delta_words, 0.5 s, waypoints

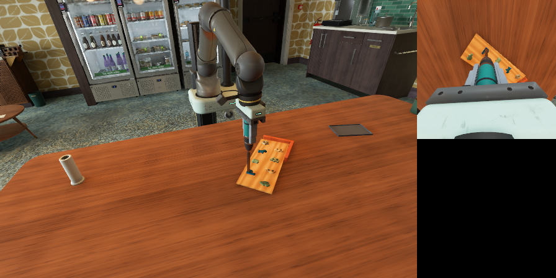R 107 359 579, 3 100 1, -28 0 96, 33. Base. Camera 522, -4 53 85, 100 8 0

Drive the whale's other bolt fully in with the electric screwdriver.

R down 9 tipaway 0 close 11 B500500500
